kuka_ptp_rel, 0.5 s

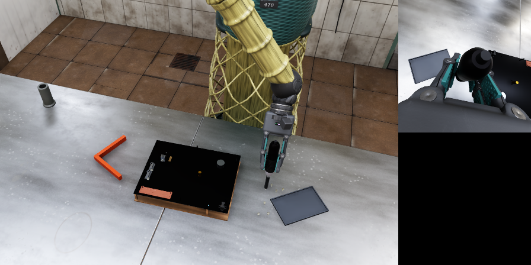R joints 119 3 38 118 52 57 -40, 702 35 904, 64 -9 -76, -16 -99 -2, 29. Torso joints 697. Base. Camera 1410 -82 1762, -68 -9 -73, -13 99 0

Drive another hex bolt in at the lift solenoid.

PTP_REL {A1 4.76, A2 2.87, A3 -0.17, A4 3.56, A5 4.97, A6 1.25, A7 0.82}
GRIP(0.0)
